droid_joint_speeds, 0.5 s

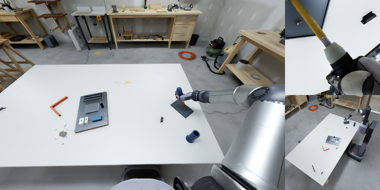R joints 124 37 -1 84 -117 46 -64, 597 -261 889, 94 24 -24, -34 77 -54, 0, tips 14 56 98, 18 61 105, 4 32 102, -10 43 100. Torso joints 740. Base. Head 0 50. Camera 129 -2 1409, 65 0 -76, 0 -100 0

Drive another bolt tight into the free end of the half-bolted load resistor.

[0.01, -0.24, -0.12, -0.01, -0.34, 0.14, -0.19, 1.00, 0.000, 0.000, 0.000, 0.000, 0.000, 0.000, 0.000, 0.000, 0.000, 0.000, 0.002, 0.000, 0.000, 0.000, 0.000, 0.000, 0.00, 0.00]
